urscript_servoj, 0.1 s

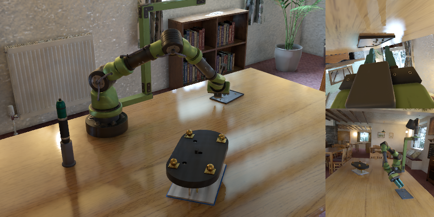R joints -37 57 39 95 -118 -31 -114, 74 551 44, -54 63 -56, -76 -65 0, 30. Camera 1268 -612 718, -74 52 -42, 58 81 -2
servoj([-0.6444, 0.9939, 0.6832, 1.6627, -2.0571, -0.5395, -1.9956])
rq_move(174)

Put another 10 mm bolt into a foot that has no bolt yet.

rq_move(225)
